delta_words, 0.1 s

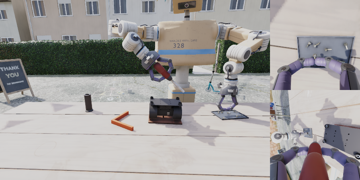R 154 135 675, 73 68 -6, -68 73 5, 23, tips 0 -21 130, 0 19 130. L 484 338 708, 0 100 0, 99 0 14, 0, tips 0 8 128, 0 -7 129. Base. Camera 366, -1 28 96, 100 2 0

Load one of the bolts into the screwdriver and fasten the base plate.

R right 5 down 1 near 1 tipaway 0 close 15t500513494i500477485 L left 1 up 4 tipaway 1 ccw 1 open 1t500490493i500518486 B500500500
